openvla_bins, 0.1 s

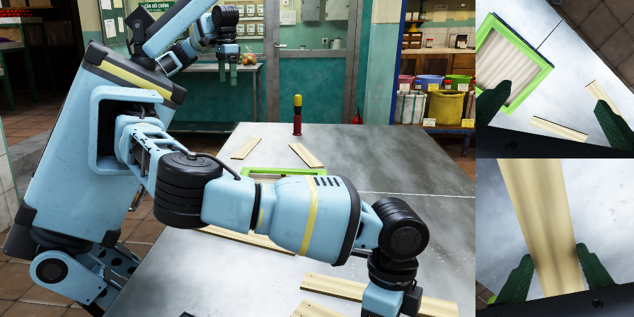R 236 296 633, 3 94 33, 59 -29 76, 57. L -35 -270 1344, 3 94 33, -33 -30 89, 110. Base. Camera 563, -3 -94 -34

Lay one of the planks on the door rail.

126 118 141 129 142 134 108 128 128 128 128 128 128 255 128 128 128
